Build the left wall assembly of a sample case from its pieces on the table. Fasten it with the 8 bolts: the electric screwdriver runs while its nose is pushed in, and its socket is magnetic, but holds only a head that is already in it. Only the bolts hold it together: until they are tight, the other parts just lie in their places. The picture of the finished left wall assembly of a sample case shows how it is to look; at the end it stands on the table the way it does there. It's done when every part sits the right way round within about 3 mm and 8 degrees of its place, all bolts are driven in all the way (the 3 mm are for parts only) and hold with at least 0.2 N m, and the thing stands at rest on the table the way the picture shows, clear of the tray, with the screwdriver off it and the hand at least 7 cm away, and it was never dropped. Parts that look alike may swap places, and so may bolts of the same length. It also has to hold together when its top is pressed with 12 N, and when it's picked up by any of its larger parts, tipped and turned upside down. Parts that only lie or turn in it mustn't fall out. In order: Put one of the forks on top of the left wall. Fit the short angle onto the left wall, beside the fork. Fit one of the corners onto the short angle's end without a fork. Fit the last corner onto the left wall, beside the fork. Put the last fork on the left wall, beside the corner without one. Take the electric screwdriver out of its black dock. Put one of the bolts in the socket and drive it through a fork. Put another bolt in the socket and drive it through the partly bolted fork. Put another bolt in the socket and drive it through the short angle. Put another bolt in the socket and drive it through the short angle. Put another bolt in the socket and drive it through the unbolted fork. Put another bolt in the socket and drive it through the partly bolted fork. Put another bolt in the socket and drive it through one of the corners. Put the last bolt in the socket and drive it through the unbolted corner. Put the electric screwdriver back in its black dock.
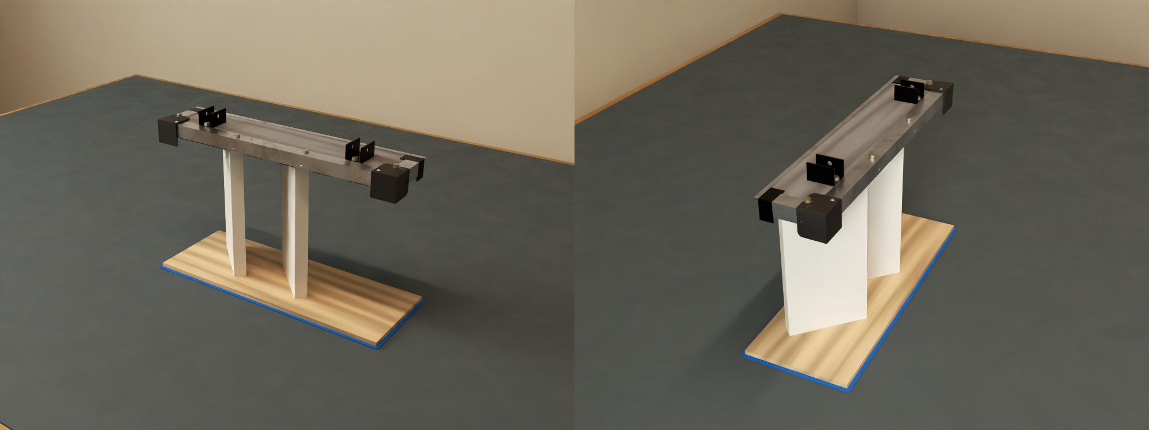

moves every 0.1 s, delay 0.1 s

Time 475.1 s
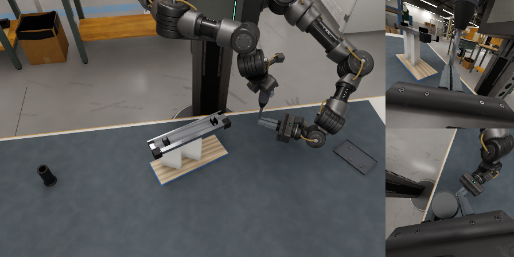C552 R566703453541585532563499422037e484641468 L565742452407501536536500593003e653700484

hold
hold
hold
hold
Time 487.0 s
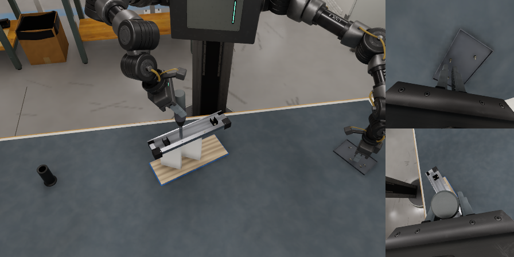C552 R493686416551586508516500401037e433628471 L664769426500600500557500582010e659675481

hold
hold
hold
hold
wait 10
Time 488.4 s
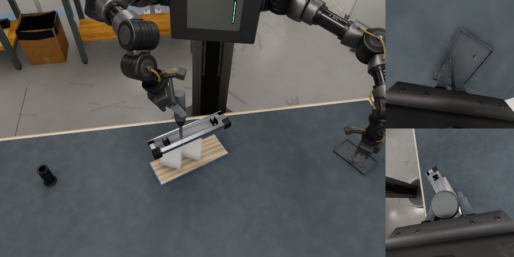C552 R493686416551586508516500401037e433628471 L664769426500600500557500582010e659675481

hold
hold
hold
hold
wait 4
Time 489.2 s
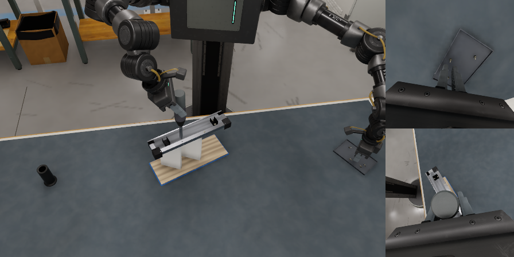C552 R493686416551586508516500401037e433628471 L664769426500600500557500582010e659675481

hold
hold
hold
hold
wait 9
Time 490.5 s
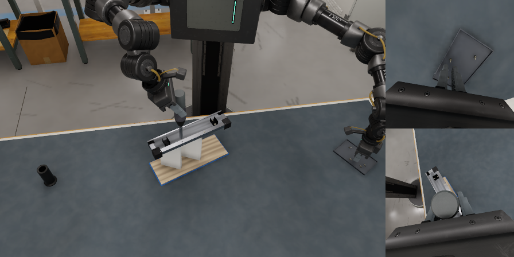C552 R493686416551586508516500401037e433628471 L664769426500600500557500582010e659675481

hold
hold
hold
hold
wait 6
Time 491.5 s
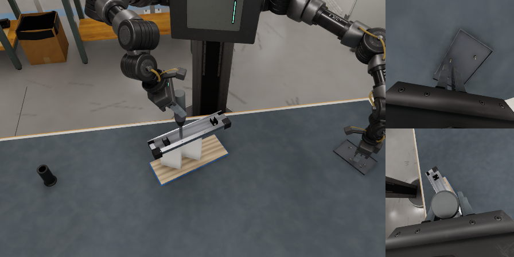C552 R493686416551586508516500401037e433628471 L664769426500600500557500582010e659675481

hold
hold
hold
hold
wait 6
